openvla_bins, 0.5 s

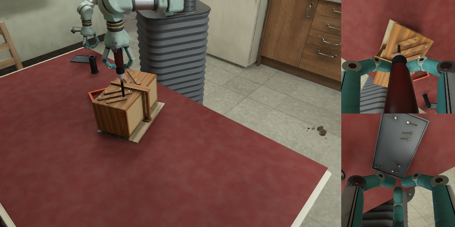R -525 -426 1811, -3 85 53, 35 -49 80, 12, tips 0 -14 133, 12 7 132, -12 7 132. L -194 -182 1076, 1 80 61, -85 32 -41, 26, tips 0 23 132, 18 -9 132, -18 -8 132. Base. Camera 835, -1 -79 -61

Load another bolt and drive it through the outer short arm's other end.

117 169 141 127 124 128 21 128 128 128 127 128 128 128 128 128 128 131 131 128 128 128 20 128 128 128 128 128 128 128 128 128 128 128 128
